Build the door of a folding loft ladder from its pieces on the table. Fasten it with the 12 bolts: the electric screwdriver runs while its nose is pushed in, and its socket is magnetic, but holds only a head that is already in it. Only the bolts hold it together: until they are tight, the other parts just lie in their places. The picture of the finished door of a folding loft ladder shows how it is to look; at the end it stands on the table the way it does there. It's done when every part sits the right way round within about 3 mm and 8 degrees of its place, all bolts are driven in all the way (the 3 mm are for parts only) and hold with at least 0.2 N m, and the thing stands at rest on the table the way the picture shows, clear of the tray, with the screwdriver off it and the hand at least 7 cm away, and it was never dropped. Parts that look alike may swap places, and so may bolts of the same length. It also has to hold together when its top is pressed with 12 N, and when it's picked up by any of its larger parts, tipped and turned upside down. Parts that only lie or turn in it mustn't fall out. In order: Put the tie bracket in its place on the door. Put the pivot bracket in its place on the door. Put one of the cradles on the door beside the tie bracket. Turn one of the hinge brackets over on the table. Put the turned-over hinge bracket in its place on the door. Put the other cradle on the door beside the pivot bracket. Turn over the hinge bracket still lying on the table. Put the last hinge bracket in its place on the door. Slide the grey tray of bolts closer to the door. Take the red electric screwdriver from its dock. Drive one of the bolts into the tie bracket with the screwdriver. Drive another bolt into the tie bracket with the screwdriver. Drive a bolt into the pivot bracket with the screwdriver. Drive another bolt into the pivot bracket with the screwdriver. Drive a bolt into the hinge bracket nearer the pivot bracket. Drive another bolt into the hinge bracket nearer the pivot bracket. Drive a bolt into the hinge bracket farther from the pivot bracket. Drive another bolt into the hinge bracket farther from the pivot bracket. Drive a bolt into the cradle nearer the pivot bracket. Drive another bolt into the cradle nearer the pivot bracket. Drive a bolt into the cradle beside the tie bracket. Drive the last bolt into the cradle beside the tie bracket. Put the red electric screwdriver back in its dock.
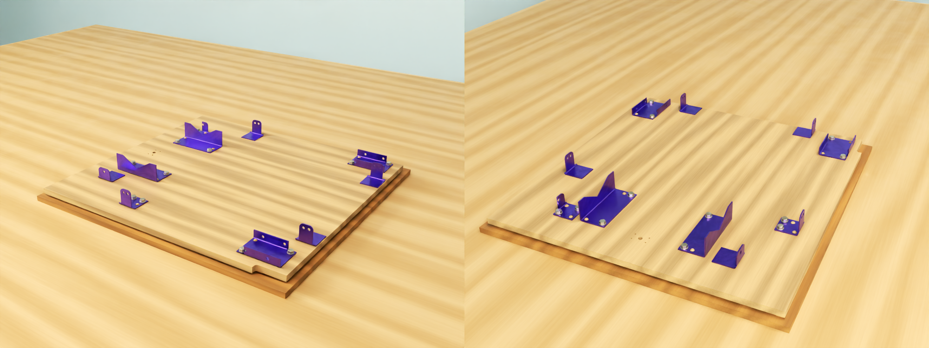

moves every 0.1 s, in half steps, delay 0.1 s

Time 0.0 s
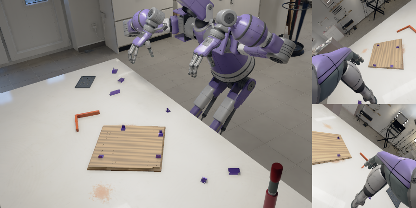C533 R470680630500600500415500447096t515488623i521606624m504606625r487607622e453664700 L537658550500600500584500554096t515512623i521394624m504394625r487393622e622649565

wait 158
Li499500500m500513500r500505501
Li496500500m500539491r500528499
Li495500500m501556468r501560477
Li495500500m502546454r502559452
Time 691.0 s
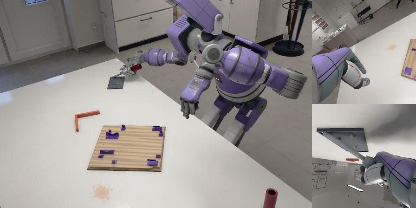C533 R432723688442453433514575435000t535564602i520538567m505538566r490535559e523714704 L519669486500600500567500574005t515468624i515438625m507456574r490459566e606647494

R510524489560468474500
R508526490560468474500
R508526490559470472500
R506522490554474475500
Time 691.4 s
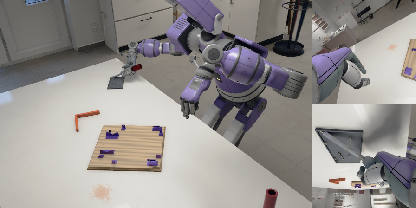C533 R434730684457494410537590476000t535564602i520538567m505538566r490535559e518703712 L519669486500600500567500574005t515468624i515438625m507456574r490459566e606647494

R503516495539482481500
R500510498522490489500
R496506501511496493500m501508494
R496502501501502496500
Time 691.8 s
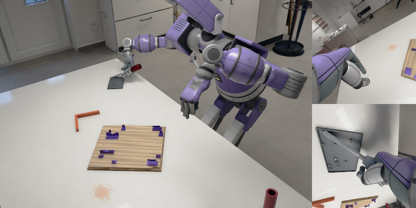C533 R435734683469519407547588502000t535564602i520538567m505538566r490536560e513694716 L519669486500600500567500574005t515468624i515438625m507456574r490459566e606647494

R495496503488508501500i501507492
R495492505477514505500
R496490507469520509500m500508494
R494488508463522511500
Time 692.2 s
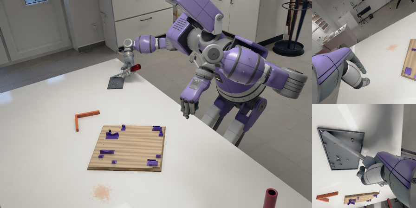C533 R434732683463508408543590491000t535564602i520538567m506538566r490536560e513696715 L519669486500600500567500574005t515468624i515438625m507456574r490459566e606647494

R494488510461522511500
R494488512461524511500
R497490513461524511500
R497490515461524511500
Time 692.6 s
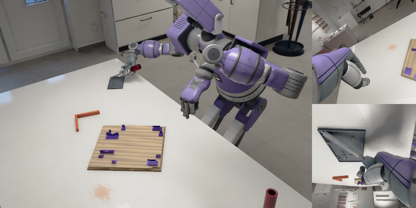C533 R432728685450481415531587462000t535564602i520538567m506538566r490536560e518704711 L519669486500600500567500574005t515468624i515438625m507456574r490459566e606647494

R497490515460524511500
R497490515461524511500
R497490515463522511500
R498490511469518507500
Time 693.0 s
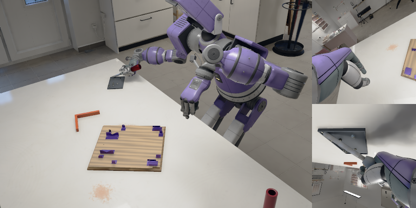C533 R431724688442454432514576437000t535564602i520538567m506538566r490535559e522712705 L519669486500600500567500574005t515468624i515438625m507456574r490459566e606647494

R503488505482512502500m499508494
R508486500
R514480497
R519474494
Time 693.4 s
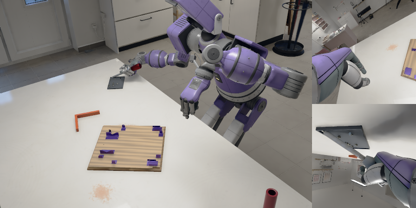C533 R432721689440446442508569428000t535564602i520538567m505538566r490535560e525717701 L519669486500600500567500574005t515468624i515438625m507456574r490459566e606647494

R521470491m500508494
R517472492
R509482496
hold
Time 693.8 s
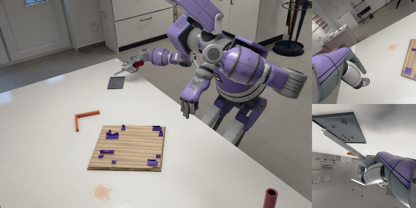C533 R436715688439446442508569428000t535564602i520538567m505538566r490535560e531716702 L519669486500600500567500574005t515468624i515438625m507456574r490459566e606647494

Rr499508495
hold
hold
hold
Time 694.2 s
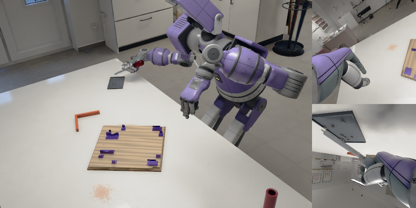C533 R436715688439446442508569428000t535564602i520538567m505538566r490536560e531716702 L519669486500600500567500574005t515468624i515438625m507456574r490459566e606647494

hold
Ri500506491
hold
hold
Rr500508494
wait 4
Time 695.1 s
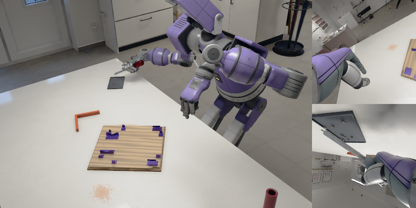C533 R436715688439445442508569428000t535564602i520538567m505538566r491536560e531716702 L519669486500600500567500574005t515468624i515438625m507456574r490459566e606647494

hold
Rm501508494
hold
hold
Rm500508494
hold
hold
hold
Rr499508494
Rm499508494
Ri501507492
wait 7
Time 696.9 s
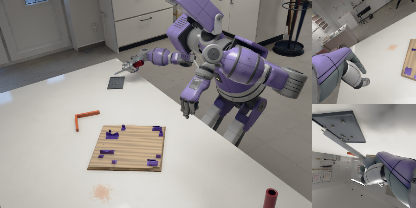C533 R436715688439446442508569428000t535564602i520538567m505538566r490536560e531716702 L519669486500600500567500574005t515468624i515438625m507456574r490459566e606647494

Rm500508494
hold
hold
hold
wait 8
